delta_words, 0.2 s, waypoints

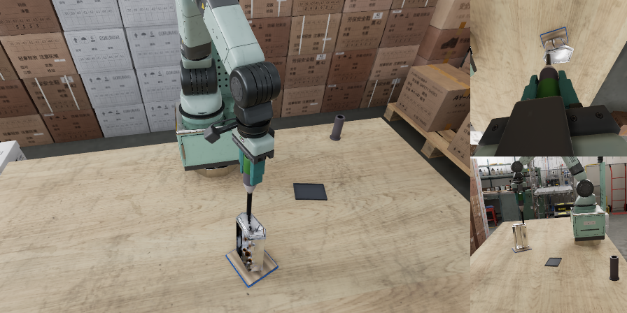R 30 466 484, -1 100 0, 48 0 -88, 35. Camera 800, -1 65 76, 100 1 0

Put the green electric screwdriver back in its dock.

R down 3 tipaway 0 close 10
